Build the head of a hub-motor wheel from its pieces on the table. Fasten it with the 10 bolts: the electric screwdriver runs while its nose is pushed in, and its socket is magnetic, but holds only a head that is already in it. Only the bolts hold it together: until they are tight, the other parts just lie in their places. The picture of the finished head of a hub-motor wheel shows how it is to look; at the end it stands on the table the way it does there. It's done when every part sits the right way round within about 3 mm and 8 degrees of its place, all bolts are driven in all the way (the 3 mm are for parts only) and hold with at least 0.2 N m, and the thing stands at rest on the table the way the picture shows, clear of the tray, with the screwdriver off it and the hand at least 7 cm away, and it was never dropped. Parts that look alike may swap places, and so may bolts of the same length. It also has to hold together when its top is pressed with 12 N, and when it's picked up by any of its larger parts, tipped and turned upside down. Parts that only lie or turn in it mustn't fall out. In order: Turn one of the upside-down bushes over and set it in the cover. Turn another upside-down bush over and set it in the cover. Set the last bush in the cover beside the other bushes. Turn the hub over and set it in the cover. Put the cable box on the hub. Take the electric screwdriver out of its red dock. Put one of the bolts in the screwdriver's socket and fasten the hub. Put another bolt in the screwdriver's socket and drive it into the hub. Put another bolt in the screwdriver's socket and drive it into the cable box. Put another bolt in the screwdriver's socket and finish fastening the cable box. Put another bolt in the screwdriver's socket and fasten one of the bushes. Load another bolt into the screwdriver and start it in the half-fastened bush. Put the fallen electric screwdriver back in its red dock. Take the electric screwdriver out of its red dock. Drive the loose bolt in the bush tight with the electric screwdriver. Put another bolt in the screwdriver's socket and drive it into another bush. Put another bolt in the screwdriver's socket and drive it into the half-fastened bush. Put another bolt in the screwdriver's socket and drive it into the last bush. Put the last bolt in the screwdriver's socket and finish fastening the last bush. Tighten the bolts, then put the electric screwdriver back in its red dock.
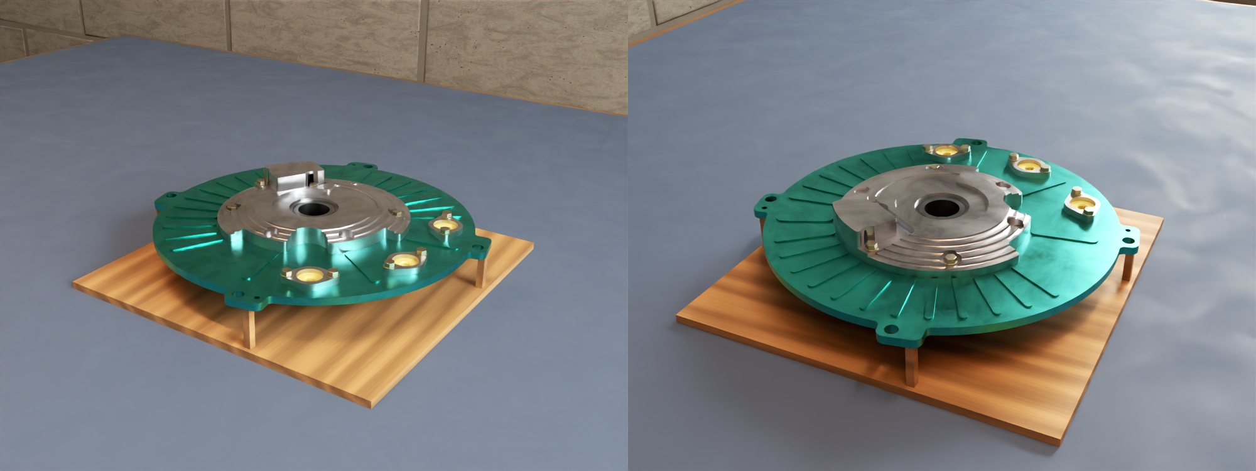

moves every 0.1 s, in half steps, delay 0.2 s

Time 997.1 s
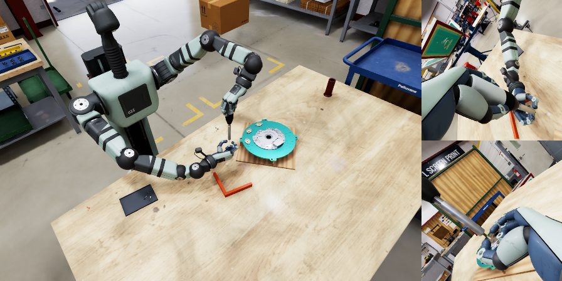C546 R504714452533484593594500467007t515525590i515554591m505536562r492534555e397702422 L505675455492599491576512564027t513481604i520441605m506442605r492464547e487632526

hold
hold
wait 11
Lt504471489
hold
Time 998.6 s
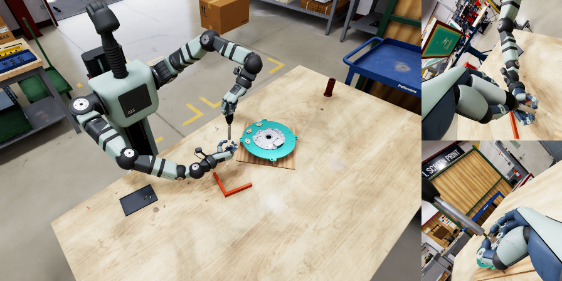C546 R504714452533484593594500467007t515525590i515554591m505536562r492534555e397702422 L505675455492599491576512564027t513481604i520441605m506442605r492464547e487632526

hold
hold
Lt502471489
hold
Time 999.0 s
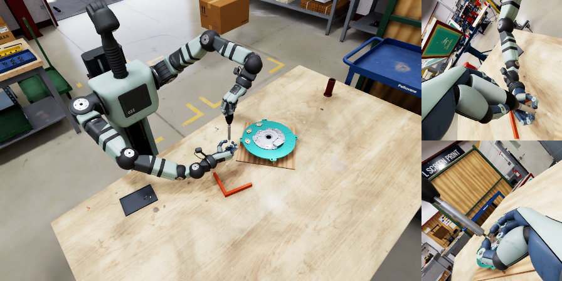C546 R504714452533484593594500467007t515525590i515554591m505536562r492534555e397702422 L505675455492599491576512564027t514481605i520441605m506442605r492464547e487632526

hold
hold
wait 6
Li497515495
hold
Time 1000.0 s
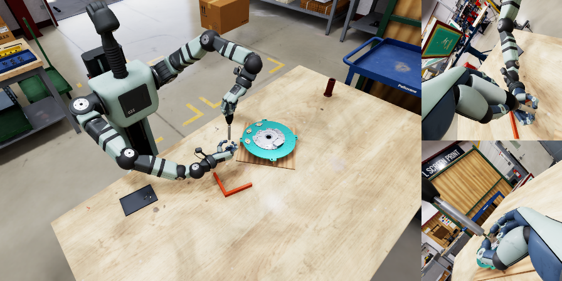C546 R504714452533484593594500467007t515525590i515554591m505536562r492534555e397702422 L505675455492599491576512564027t514481604i520441605m506442605r492464547e487632526

hold
hold
hold
Lt502471490
hold
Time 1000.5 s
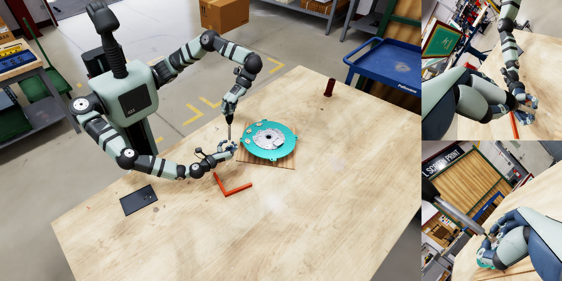C546 R504714452533484593594500467007t515525590i515554591m505536562r492534555e397702422 L505675455492599491576512564027t514481605i519441605m505442605r492464547e487632526

Lt501471490
hold
hold
hold
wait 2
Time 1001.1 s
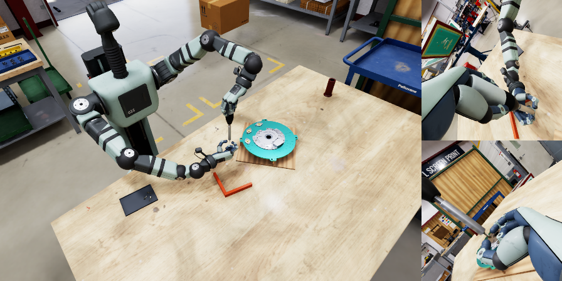C546 R504714452533484593594500467007t515525590i515554591m505536562r492534555e397702422 L505675455492599491576512564027t513481605i519441605m505442605r492464547e487632526

Li499515496
hold
hold
hold
Lt503471489i498515495
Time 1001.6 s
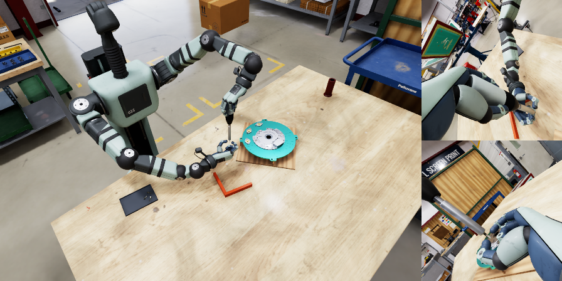C546 R504714452533484593594500467007t515525590i515554591m505536562r492534555e397702422 L505675455492599491576512564027t513481605i520441605m505442605r492464547e487632526

hold
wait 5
R496498499
R494498494 L495492503
R488496486498500499500 L497488503
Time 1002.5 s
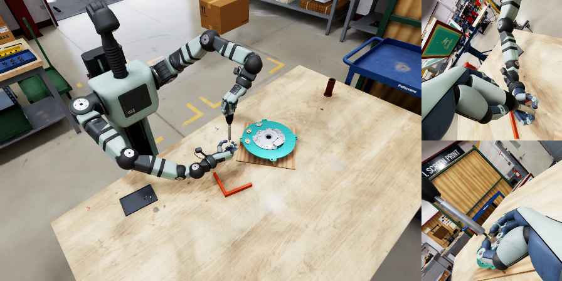C546 R504714452533484593594500467007t515525590i515554591m505536562r492534555e398702422 L505675455492599491576512564027t512481604i520441605m505442605r492464547e487632526

R483492475495500496500 L499486504500496500500
R476484469489500494500t500503500i501497500 L501486504500494500500
R467474466484500491500t500502499i500498499 L502486507500492500500
R460466468478500489500t500506498i501494498m500500498r500500498 L505490512503488499500
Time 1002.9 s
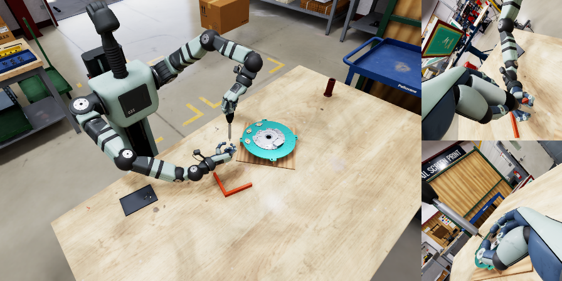C546 R502714448533486594594498467007t515525590i515554591m505536562r492534555e396701420 L506673455492599491575512565027t512481604i520441605m505442605r492464547e487632527

R454464472473500487500t501509496i502491496m500500497 L508494515503486499500t504471490
R451462478470500484500t501509496i502491496r500500497 L508496515502484501500
R450462479470500484500t501507497i501494497m500500497e460458462 L510498514502482501500
R450462479470498484500t499494504i499506504m500500503r500500503 L510500514504482501500t503471489
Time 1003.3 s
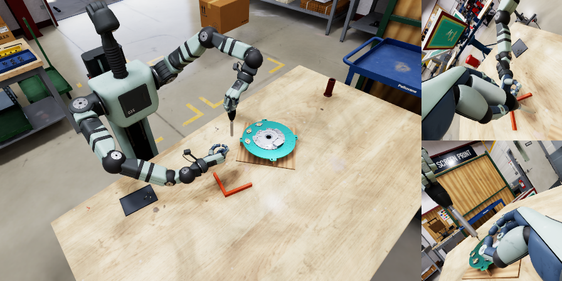C546 R494707441533500595593484468000t515533588i516546589m505536560r492534553e389693411 L508672458493599491569511572027t513481605i520441605m505442605r492464547e486629529

R450464479470496484500t499493503 L510502514504484501500
R452468480467494485500t499494503i499505503r500500503 L512504514502484501500
R453474483467492485500i499502501 L511506516503482499500
R452478486470492484500 L511504516503482499500
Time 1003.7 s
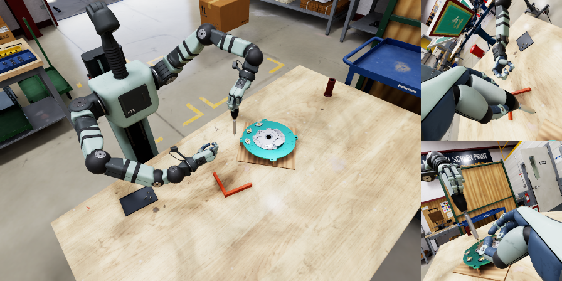C546 R484700436532519593591465475001t515530590i516550591m505536562r492533555e380682403 L511673461493599493559510580027t513481605i520441605m505442605r492464547e484627531

R451480488470492484500 L510504514502484501500
R452480486469490486500 L510506514502484501500
R452484484468488488500 L510508514503482499500
R454488485468488488500 L510506514503482499500
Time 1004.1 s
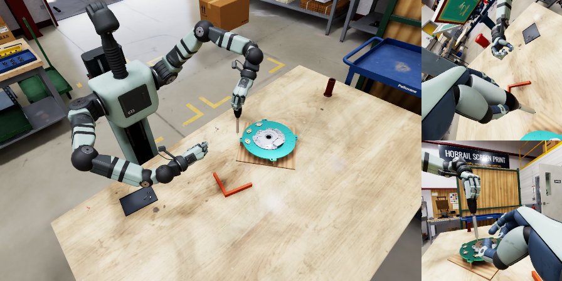C546 R472696432530539587586450493003t515528591i515551592m505536562r492534556e371670399 L515675464493600493546509588027t513481605i520441605m505442605r492464547e481623533

R454492487471486486500 L510506516502484501500
R454496485471486486500 L511508516502484501500
R456500486470486488500 L511510516503482499500
R454500485471484491500 L510510516503482499500
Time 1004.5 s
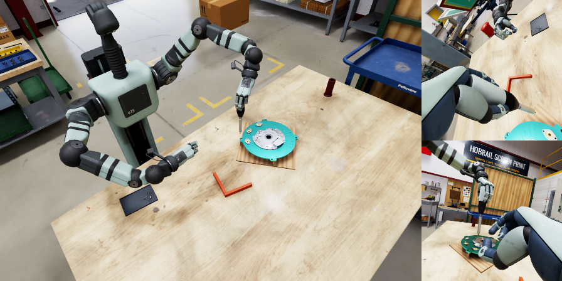C546 R464695429527554580581442511003t515528591i515551592m505536562r492534556e367664399 L518677467494600494535508593027t513481604i520441605m505442605r492464547e479621534

R454500485471482491500 L508510515502484501500
R454504487470482490500 L510512516502484501500
R456510486471482491500 L511516516503482499500
R456512486471482493500 L511522516503482499500
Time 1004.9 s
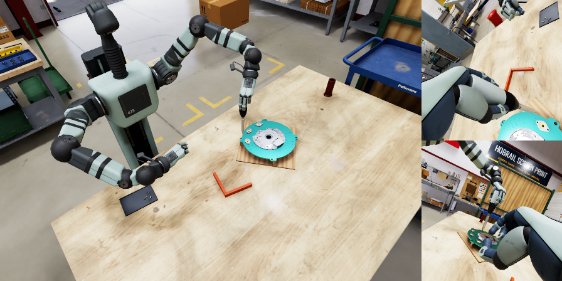C546 R454696425523569569573441534003t515528591i515551592m505536562r492534556e363658399 L521680470495600495523506597027t513481604i520441605m505442605r492464547e477619534

R457518484471480493500 L510526516502482501500
R456520486472478495500 L508530513502484501500
R456522486472478495500 L509530511503488499500
R454524485472478495500 L508528509501490498500
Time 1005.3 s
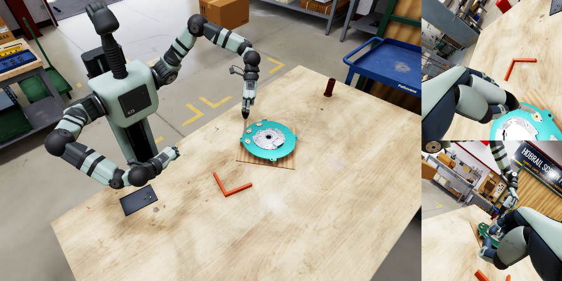C546 R445701421519581555563447556003t515528591i515551592m505536562r492534556e360652400 L524686474495600496509504599027t513481604i520441605m505442605r492464547e475617533

R454530487472478497500 L504524506500492500500
R454536487473476498500 L501520504
R456540488473476500500 L499514502500498500500
R456546488475476500500 L500506500
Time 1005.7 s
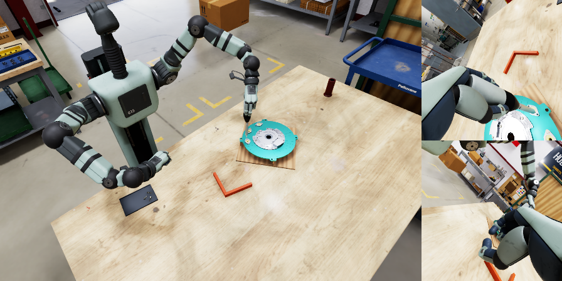C546 R434708416513592538549461578003t515528591i515551592m505536562r492534556e361644403 L526693475495600497502503600027t513481604i520441605m505442605r492464547e476618531

R455548490474476502500
R454552491474476502500
R456554492476476503500e537482521
R459562491476476503500
